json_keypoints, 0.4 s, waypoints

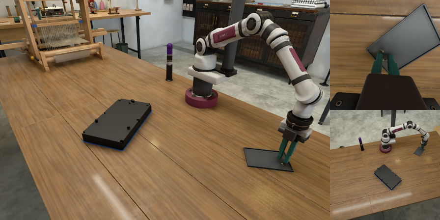R 135 484 26, 0 0 -100, -6 -100 0, 12. Camera 803 615 538, -57 -64 -52, -75 66 1
{"arm": {"points": [135.4, 484.0, 145.7, 136.4, 500.0, 25.7, 134.5, 468.2, 25.7]}}

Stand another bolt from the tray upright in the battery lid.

{"arm": {"points": [137.9, 462.4, 140.8, 138.7, 476.8, 20.8, 137.0, 447.8, 20.8]}}
